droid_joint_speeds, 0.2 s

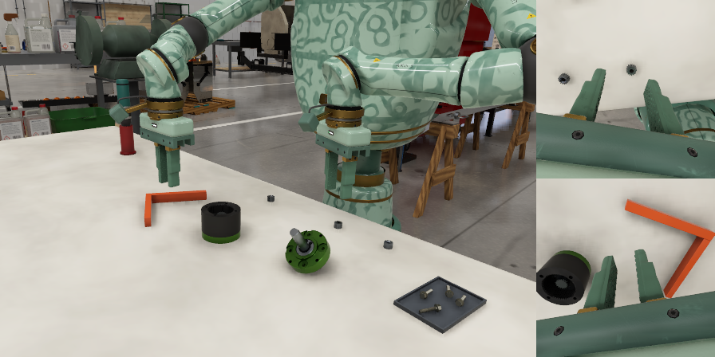R joints 64 16 -76 71 92 -101 82, 512 -91 93, 0 0 -100, 4 -100 0, 22. L joints 51 42 -85 125 83 -108 96, 294 148 91, 0 1 -100, -35 -94 -1, 44. Torso joints 380. Base. Camera 915 600 367, -66 -68 -33, -72 69 3

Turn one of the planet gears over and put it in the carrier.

[0.01, 0.39, 0.15, -0.02, 0.08, 0.04, -0.46, 0.80, -0.32, -0.17, -0.16, -0.23, -0.53, 0.22, -0.19, 0.60, 0.000, 0.000, 0.000, 0.00]
